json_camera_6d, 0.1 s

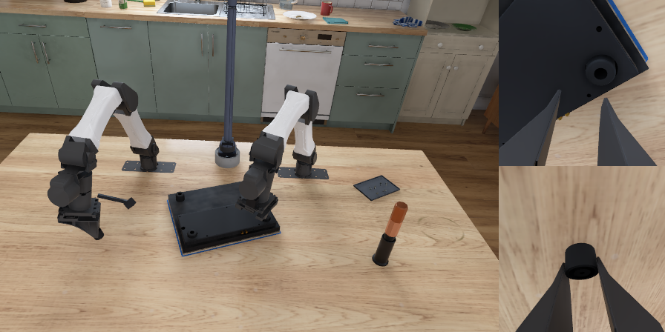R -443 189 1053, -22 87 44, 25 49 -84, 28. L 33 144 1125, -17 82 55, 85 40 -34, 40. Camera 850, 5 -81 -58
{"right": {"position": [-0.443, 0.189, 1.053], "rotation": [0.944, 0.070, 0.322, 0.250, 0.485, -0.838], "gripper": 0.028}, "left": {"position": [0.033, 0.144, 1.125], "rotation": [0.496, -0.411, 0.765, 0.851, 0.402, -0.337], "gripper": 0.040}}

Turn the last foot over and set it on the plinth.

{"right": {"position": [-0.400, 0.187, 1.042], "rotation": [0.974, -0.091, 0.208, 0.227, 0.423, -0.877], "gripper": 0.026}, "left": {"position": [0.005, 0.147, 1.103], "rotation": [0.472, -0.276, 0.837, 0.810, 0.511, -0.288], "gripper": 0.049}}
